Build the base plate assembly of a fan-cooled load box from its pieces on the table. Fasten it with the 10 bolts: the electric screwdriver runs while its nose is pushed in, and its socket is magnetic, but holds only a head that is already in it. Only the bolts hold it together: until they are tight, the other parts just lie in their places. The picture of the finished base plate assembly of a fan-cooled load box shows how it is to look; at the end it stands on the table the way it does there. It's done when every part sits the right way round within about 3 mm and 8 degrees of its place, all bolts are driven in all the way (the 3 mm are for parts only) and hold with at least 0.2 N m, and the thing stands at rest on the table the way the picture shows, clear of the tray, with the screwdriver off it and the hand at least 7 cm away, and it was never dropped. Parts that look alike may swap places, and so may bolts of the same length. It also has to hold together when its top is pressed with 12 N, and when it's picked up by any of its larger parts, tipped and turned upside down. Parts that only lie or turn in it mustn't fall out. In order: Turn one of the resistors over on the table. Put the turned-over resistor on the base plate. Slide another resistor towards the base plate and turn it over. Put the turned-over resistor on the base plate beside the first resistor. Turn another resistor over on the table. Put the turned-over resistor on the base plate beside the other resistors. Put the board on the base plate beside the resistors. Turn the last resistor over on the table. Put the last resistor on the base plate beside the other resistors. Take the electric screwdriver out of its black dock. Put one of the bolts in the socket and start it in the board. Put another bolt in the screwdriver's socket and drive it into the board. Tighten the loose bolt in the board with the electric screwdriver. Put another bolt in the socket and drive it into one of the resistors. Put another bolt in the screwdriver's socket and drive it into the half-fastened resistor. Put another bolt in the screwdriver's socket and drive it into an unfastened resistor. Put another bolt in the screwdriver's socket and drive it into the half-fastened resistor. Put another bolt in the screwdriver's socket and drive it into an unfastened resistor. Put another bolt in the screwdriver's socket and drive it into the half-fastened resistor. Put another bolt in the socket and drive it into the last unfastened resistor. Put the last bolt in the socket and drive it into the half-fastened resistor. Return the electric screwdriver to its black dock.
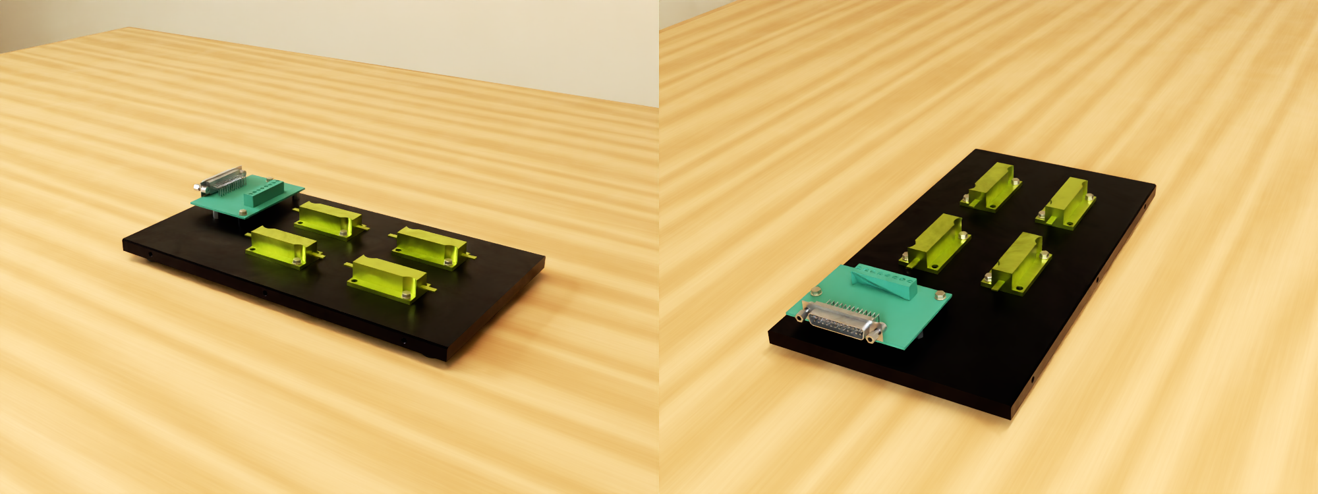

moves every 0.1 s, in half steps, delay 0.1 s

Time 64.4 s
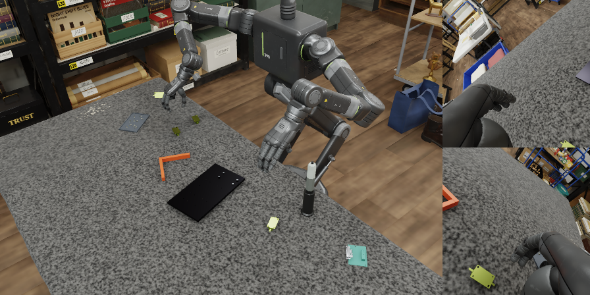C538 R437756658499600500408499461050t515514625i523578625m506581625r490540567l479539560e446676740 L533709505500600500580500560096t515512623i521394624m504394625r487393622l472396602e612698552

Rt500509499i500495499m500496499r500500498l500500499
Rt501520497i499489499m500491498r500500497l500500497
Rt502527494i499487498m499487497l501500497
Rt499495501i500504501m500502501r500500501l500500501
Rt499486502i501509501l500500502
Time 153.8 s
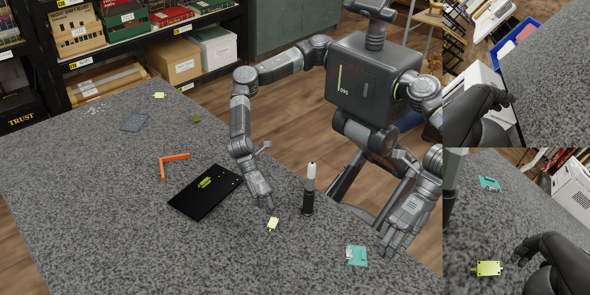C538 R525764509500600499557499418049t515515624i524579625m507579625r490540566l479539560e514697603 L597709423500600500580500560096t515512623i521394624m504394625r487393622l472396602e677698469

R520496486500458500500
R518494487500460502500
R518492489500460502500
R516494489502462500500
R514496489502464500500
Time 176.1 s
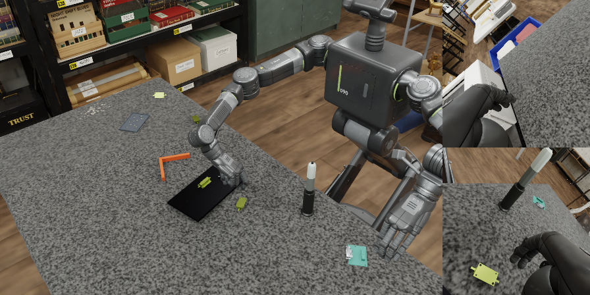C538 R499759531500600500591500459045t515517624i524577625m506576625r490540566l479539560e515697601 L597709423500600500580500560096t515512623i521394624m504394625r487393622l472396602e676699469

R510544509500494500500
R508556511498492502500
R508562513498492500500
R508554511500494500500
R506542509500496500500
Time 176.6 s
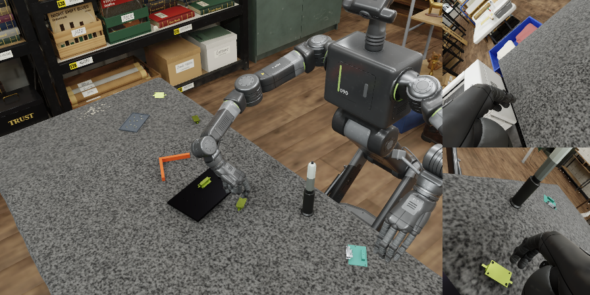C538 R501772533500600500594500465045t515517624i524577625m506576625r490540566l479539560e517704600 L597709423500600500580500560096t515512623i521394624m504394625r487393622l472396602e676699469

R503530506
R501524504
R500518502
R500512502
R500506500
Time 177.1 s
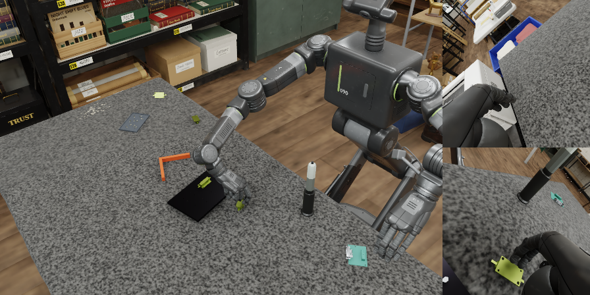C538 R502780534500600500594500466045t515517624i524577625m506576625r490540566l479539560e520709597 L597709423500600500580500560096t515512623i521394624m504394625r487393622l472396602e676699469

hold
R500500502
R499502504
R501504504
R502504502
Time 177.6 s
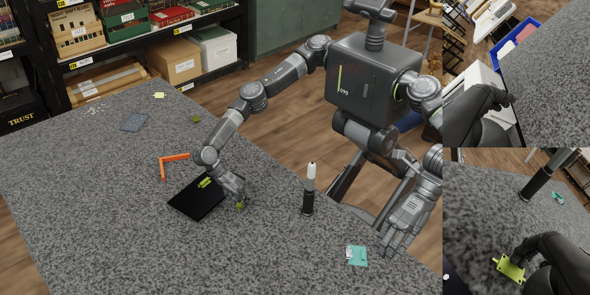C538 R501781534500600500594500466045t515517624i524577625m506577625r490540566l479539560e521709595 L597709423500600500580500560096t515512623i521394624m504394625r487393622l472396602e676699469

R504504501
R504504501
R504502501
R504502501
R506502501
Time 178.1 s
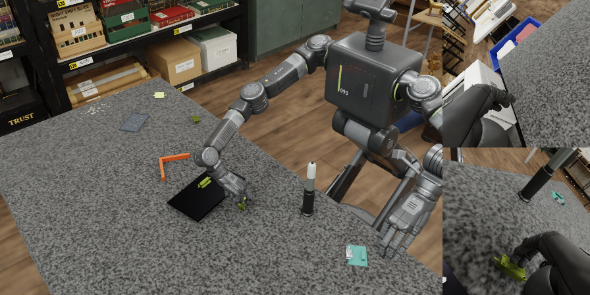C538 R502782533500600500594500466045t515517624i524577625m506578625r490540566l479539560e522710595 L597709422500600500580500560096t515512623i521394624m504394625r487393622l472396602e676699469

R508502501
R508502501e501496496
R508502499
R508502499
R508504499
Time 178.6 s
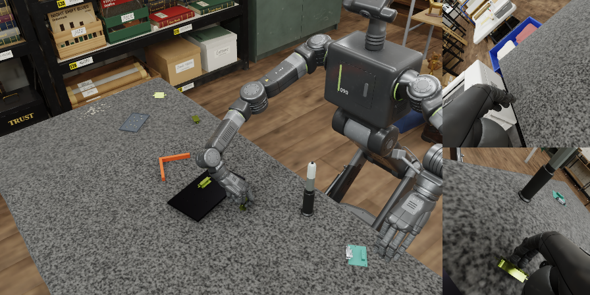C538 R504783532500600500594500466045t515517624i524577625m506577625r490540566l479539560e522710595 L597709423500600500580500560096t515512623i521394624m504394625r487393622l472396602e677698469

R506502501
R506500501
R506498501
R508492501
R508492501
